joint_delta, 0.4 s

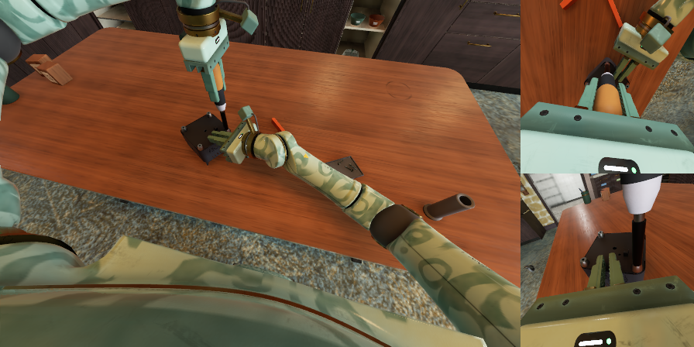R joints 57 3 -69 87 -133 31 -22, 481 229 94, 22 94 -28, 97 -22 1, 9. L joints 115 43 -90 100 139 -118 7, 522 207 220, 0 0 -100, -100 1 0, 34. Torso joints 226. Base. Head 14 60. Camera 179 15 482, 48 12 -87, 24 -97 0

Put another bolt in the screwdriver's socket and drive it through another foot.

R502499497494501504499501 L494501498499493502497466
